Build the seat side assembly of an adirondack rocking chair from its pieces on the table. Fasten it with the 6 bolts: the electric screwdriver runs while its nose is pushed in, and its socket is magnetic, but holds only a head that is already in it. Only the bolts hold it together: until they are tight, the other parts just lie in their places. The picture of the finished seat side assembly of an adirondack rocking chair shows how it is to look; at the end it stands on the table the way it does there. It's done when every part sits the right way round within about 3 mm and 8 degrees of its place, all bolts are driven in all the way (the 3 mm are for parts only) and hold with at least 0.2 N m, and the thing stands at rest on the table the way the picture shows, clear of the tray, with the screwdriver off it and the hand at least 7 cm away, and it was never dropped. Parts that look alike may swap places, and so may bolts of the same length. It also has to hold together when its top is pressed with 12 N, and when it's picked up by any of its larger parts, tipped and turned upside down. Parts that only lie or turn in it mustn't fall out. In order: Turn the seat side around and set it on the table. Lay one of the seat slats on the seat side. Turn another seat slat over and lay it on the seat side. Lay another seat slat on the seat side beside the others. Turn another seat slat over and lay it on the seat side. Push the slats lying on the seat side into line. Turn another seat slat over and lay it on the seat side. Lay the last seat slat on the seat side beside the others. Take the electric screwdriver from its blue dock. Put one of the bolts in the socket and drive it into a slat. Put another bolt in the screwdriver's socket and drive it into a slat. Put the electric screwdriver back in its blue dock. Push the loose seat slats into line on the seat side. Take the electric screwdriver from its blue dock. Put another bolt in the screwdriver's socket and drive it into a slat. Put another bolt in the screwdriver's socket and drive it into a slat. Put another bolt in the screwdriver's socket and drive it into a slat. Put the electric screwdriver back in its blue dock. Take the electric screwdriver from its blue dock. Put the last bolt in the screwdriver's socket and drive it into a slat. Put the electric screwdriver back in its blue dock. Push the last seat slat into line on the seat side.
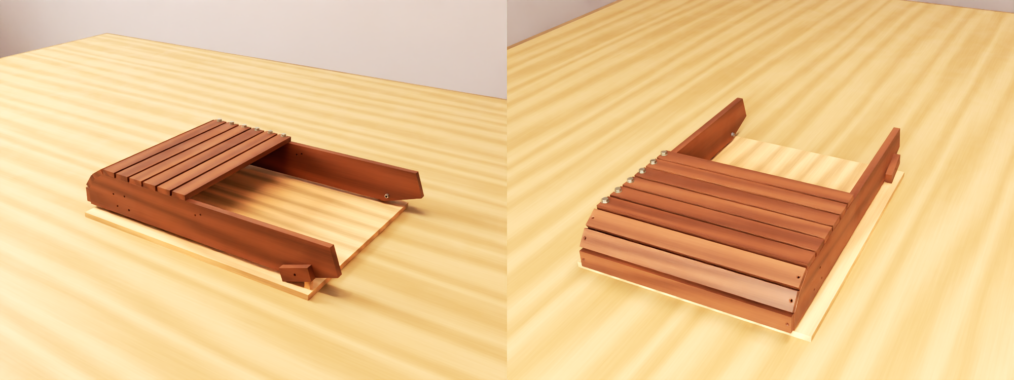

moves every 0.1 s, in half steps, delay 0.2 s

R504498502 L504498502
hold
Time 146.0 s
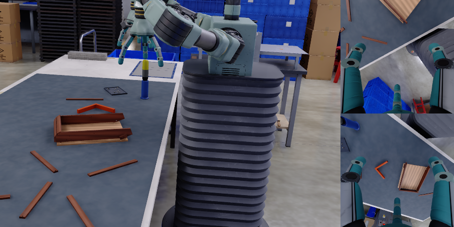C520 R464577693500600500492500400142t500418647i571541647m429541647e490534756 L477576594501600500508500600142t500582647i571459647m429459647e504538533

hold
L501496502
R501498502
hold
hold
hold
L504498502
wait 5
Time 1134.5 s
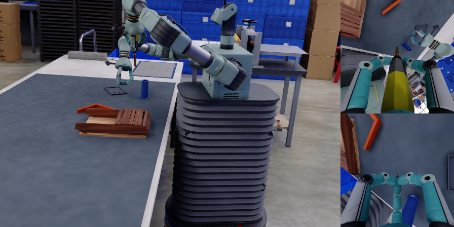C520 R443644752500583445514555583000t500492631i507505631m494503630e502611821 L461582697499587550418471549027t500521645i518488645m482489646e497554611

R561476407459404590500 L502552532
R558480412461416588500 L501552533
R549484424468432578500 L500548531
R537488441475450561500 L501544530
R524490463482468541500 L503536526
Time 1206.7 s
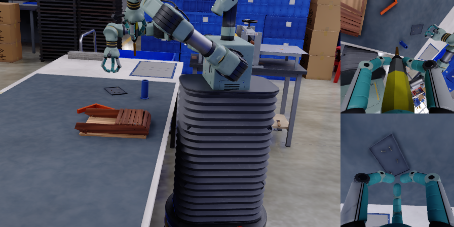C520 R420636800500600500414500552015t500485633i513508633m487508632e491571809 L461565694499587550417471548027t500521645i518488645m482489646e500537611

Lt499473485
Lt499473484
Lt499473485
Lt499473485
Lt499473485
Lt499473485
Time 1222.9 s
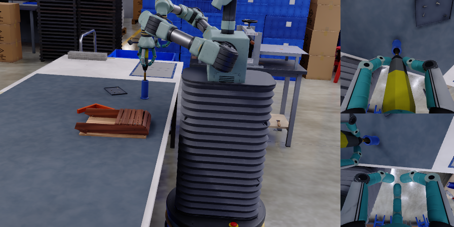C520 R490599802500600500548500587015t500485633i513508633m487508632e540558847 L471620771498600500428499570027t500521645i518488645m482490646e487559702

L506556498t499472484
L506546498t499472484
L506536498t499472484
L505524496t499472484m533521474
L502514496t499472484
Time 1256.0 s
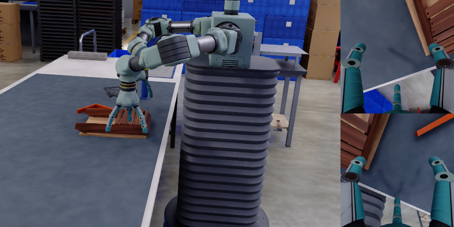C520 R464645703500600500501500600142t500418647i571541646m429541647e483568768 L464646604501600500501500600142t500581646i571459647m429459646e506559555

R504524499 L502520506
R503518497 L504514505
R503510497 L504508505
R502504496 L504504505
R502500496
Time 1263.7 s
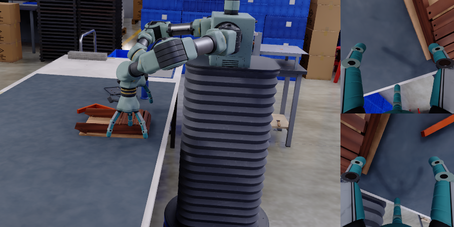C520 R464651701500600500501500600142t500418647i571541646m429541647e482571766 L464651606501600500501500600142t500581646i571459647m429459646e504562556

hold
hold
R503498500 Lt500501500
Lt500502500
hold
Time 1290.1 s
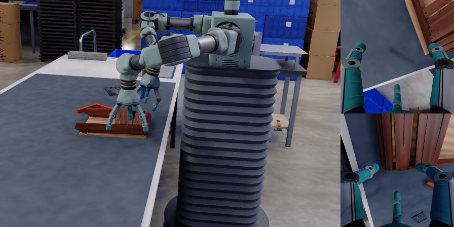C520 R476646680479598500416482551091t500447647i546527647m453527647e477558742 L464643604501600500501500600142t500582647i571459647m429459646e506558554

R503514503
R504514505
R503516503
R504514502
R503510500
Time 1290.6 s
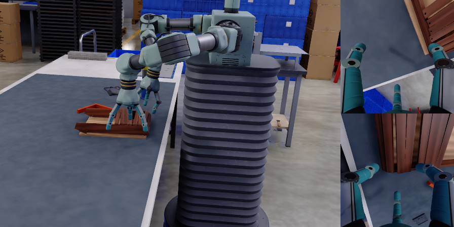C520 R476650680479598500416482551091t500447647i546527647m453527647e477561742 L464643604501600500501500600142t500582647i571459647m429459646e506557554

R503506500
R503504503
R503504503
R503504503
R503504500
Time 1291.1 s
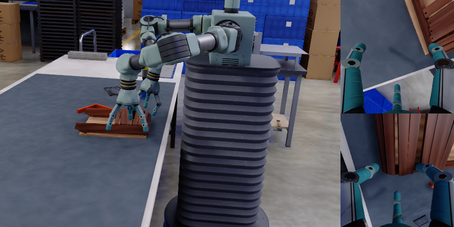C520 R476652680479598500416482551091t500447647i546527647m453527647e477563742 L464643604501600500501500600142t500582647i571459647m429459646e506557554

R503504500
R503504500
R504504502
hold
hold
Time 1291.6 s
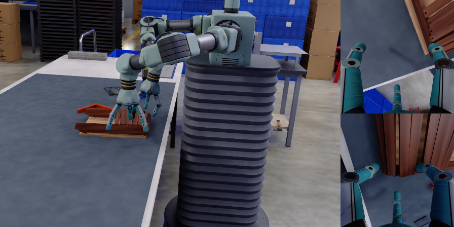C520 R476653680479598500416482551091t500447647i546527647m453527647e477564742 L464643604501600500501500600142t500582647i571459647m429459646e506557554

hold
R501498502
hold
hold
hold
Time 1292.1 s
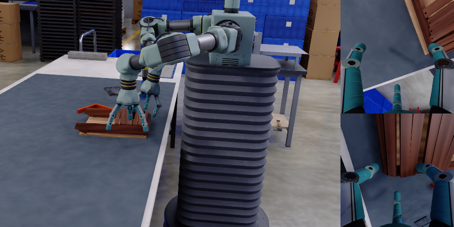C520 R476653680479598500416482551091t500447647i547527647m453527647e477564742 L464643604501600500501500600142t500582647i571459647m429459646e506557554

hold
hold
hold
hold
hold
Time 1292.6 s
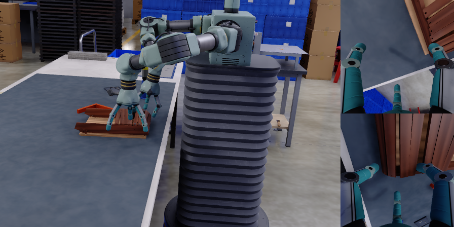C520 R476653680479598500416482551091t500447647i547527647m453527647e477564742 L464643604501600500501500600142t500582647i571459647m429459646e506557554

hold
hold
hold
hold
hold
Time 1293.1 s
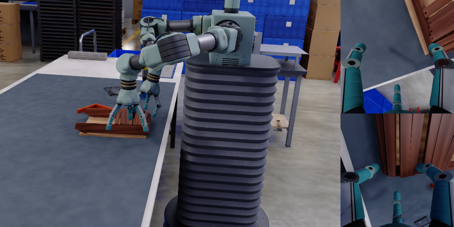C520 R476653680479598500416482551091t500447647i547527647m453527647e477564742 L464643604501600500501500600142t500582647i571459647m429459646e506557554

hold
hold
hold
hold
hold
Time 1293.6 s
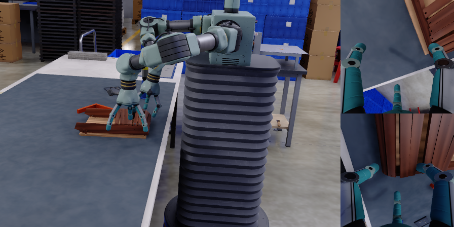C520 R476653680479598500416482551091t500447647i547527647m453527647e477564742 L464643604501600500501500600142t500582647i571459647m429459646e506557554

hold
hold
hold
hold
hold
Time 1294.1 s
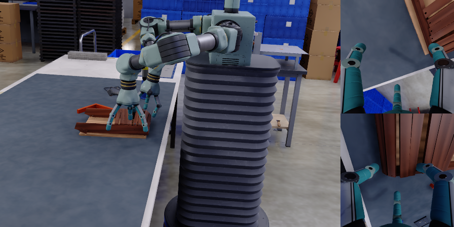C520 R476653680479598500416482551091t500447647i547527647m453527647e477564742 L464643604501600500501500600142t500582647i571459647m429459646e506557554

hold
hold
hold
hold
hold
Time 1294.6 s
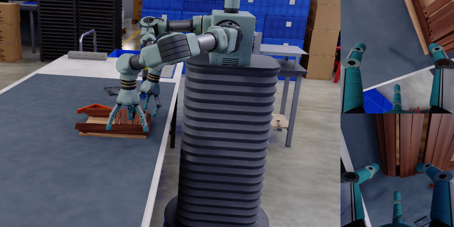C520 R476653680479598500416482551091t500447647i547527647m453527647e477564742 L464643604501600500501500600142t500582647i571459647m429459646e506557554

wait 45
Rt500503500i497498500m503498500
R499498498t500507500i491495500m509495500
R496498498t500516498i480489497m520489497
Rt500523496i471483493m528484493
Rt500496500i502500500m495503500
R501498502500500500500t500491501i507502501
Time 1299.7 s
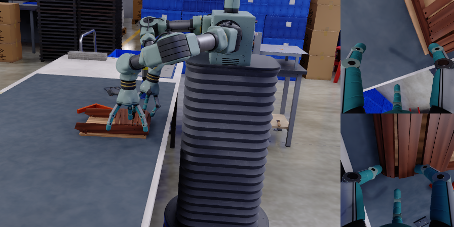C520 R476653680479598500416482550065t500457646i537524646m470517644e477564742 L464643604501600500501500600142t500582647i571459647m429459646e506557554

Rt500489501i510503501
R501498502i506502500
Rt500499500i501500500
Rt500502500
hold
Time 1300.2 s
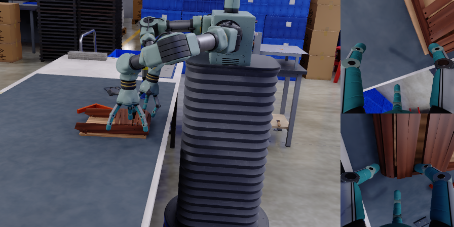C520 R476653680479598500416482550086t500448647i545525647m457525646e477564742 L464643604501600500501500600142t500582647i571459647m429459646e506557554

hold
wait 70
R501494502
R501490502
R503482500
R503474500
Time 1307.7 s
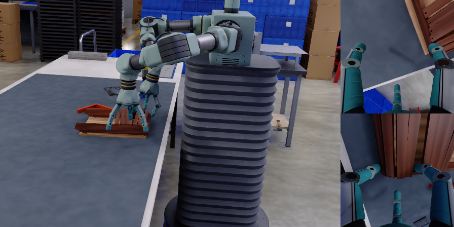C520 R476653680479598500416482550085t500450647i544525647m457525646e477564742 L464643604501600500501500600142t500582647i571459647m429459646e506557554

R503466500
R499462506499504498500t500492500i507504500m492504500
R494460512497512497500t500483500i514509500m485509500
R485464525495528494500t500477500i521512500m479512500
R474472541491546489500t500478500i522513499m479512500
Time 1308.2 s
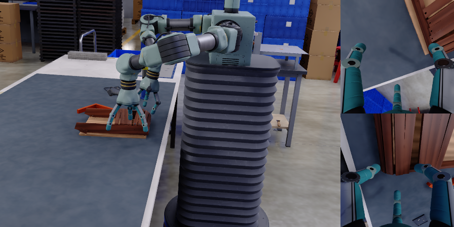C520 R475648680479598500416482551092t500446647i547527647m453527647e477560743 L464643604501600500501500600142t500582647i571459647m429459646e506557554

R466482556489564486500t500487500
R462490564487576484500t500493500
R460494568487584484500t500494499m498502500
R457492568490586485500t500497499m499501500
R456490566492584483500
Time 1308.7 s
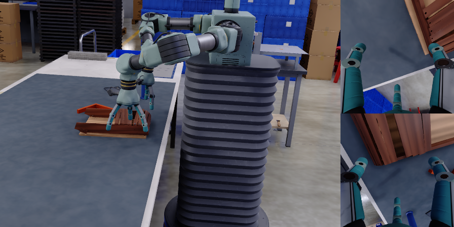C520 R470644688487599500438492578142t500420647i571541646m430540647e479561756 L464643604501600500501500600142t500582647i571459647m429459646e506557554

R459492564495582484500
R464494557496570485500
R471496544498556488500
R483498529499536493500
R493498516
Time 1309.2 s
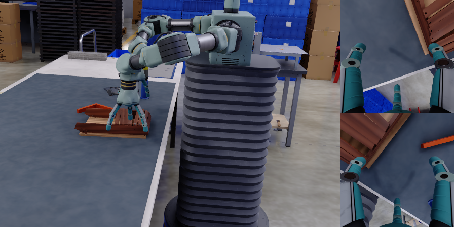C520 R461643700497600499488501599142t500418646i571541646m429541647e482564766 L464643604501600500501500600142t500582647i571459647m429459646e506557554

hold
hold
hold
hold
hold
hold
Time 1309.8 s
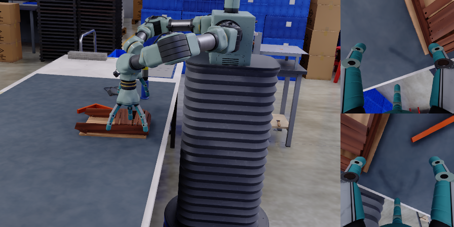C520 R460643703500600499500501600142t500418646i571541646m429541647e483565767 L464643604501600500501500600142t500582647i571459647m429459646e506557554

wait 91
L501500502
R503502500 L500504503
R504508499 L500514503
R506518498500502500500 L500522503
R506524498 L501528502
R507526497 L500530503498500501500
R509526498 L500526503
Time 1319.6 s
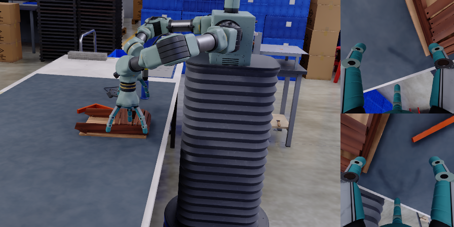C520 R460645703500600499501501600142t500418646i571541646m429541647e482566767 L464646604501600500501500600142t500582647i571459647m429459646e505558555

R507522499 L500520503
R503518500 L501514504
R502510499
R500506497 L503502507
R503502495 L505498509
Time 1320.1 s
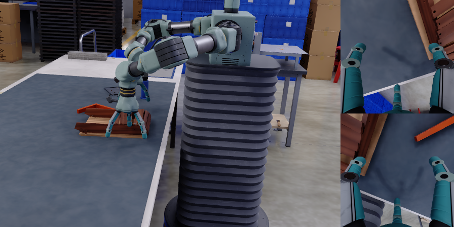C520 R461650702500600499501501600142t500418646i571541646m429541647e483570766 L464651604500600499501501600142t500582647i571459647m429459646e504561556

R503498495 L503498510
L502496509
R503496497
L501496504
hold
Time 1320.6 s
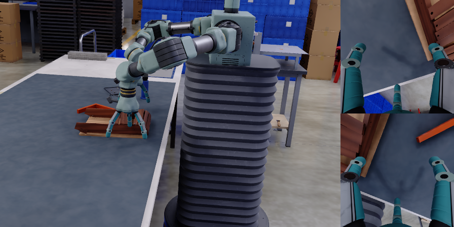C520 R461650701500600499501501600142t500418646i571541646m429541647e482570765 L464651606500600499501501600142t500582647i571459647m429459646e503561557

hold
hold
hold
hold
hold
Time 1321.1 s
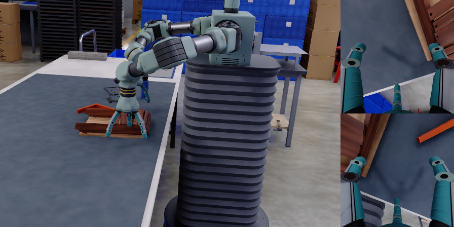C520 R461650701500600499501501600142t500418646i571541646m429541647e482570765 L464651606500600499501501600142t500582647i571459647m429459646e503561557

hold
hold
hold
R501498502
hold
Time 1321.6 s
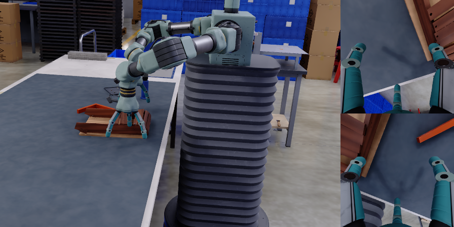C520 R461650701500600499501501600142t500418646i571541646m429541647e482570765 L464651606500600499501501600142t500582647i571459647m429459646e503561557

L503498503
hold
R500498500 L502498506
L502496506
hold
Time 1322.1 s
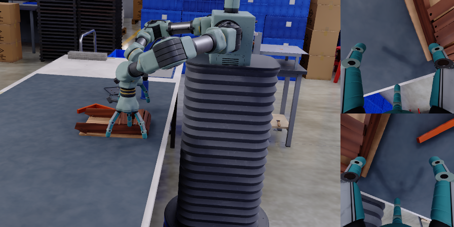C520 R461650701500600499501501600142t500418646i571541646m429541647e482570765 L464651606500600499501501600142t500582647i571459647m429459646e503561557

R502498499
R501498502
Lt500502499
L503498500
hold
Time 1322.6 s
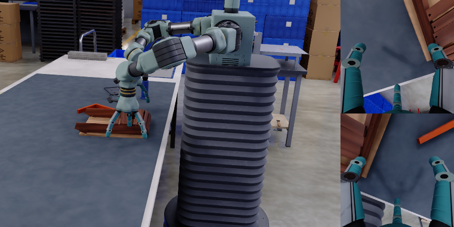C520 R460651701500600499501501600142t500418646i571541646m429541647e482570764 L464651606500600499501501600142t500580647i571459647m429459646e503561557

Lt500503499
hold
hold
hold
L503496503t500503499
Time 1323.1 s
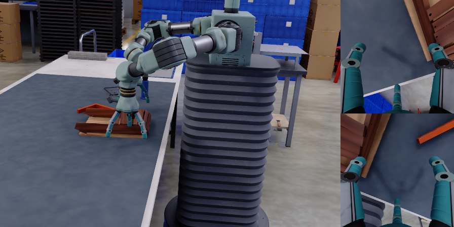C520 R460651701500600499501501600142t500418646i571541646m429541647e482570765 L464651606500600500501500600142t500581647i571459647m429459646e503561557

hold
hold
hold
hold
hold
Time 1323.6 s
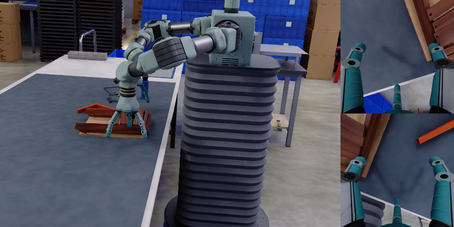C520 R460651701500600499501501600142t500418646i571541646m429541647e482570765 L464651606500600499501501600142t500581647i571459647m429459646e503561557

hold
hold
hold
hold
hold
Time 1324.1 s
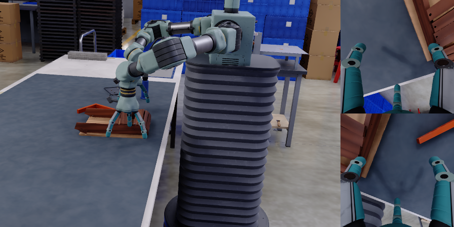C520 R460651701500600499501501600142t500418646i571541646m429541647e482570765 L464651606500600499501501600142t500581647i571459647m429459646e503561557

Lt500504499
hold
hold
Lt500504498
hold
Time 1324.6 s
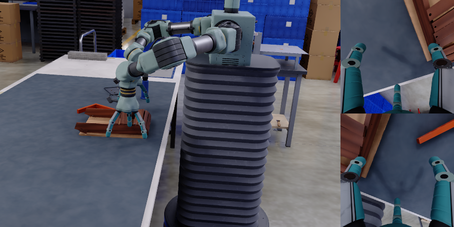C520 R460651701500600499501501600142t500418646i571541646m429541647e482570765 L464651606500600499501501600142t500581647i571459647m429459646e503561557

hold
hold
Lt500505498
hold
hold
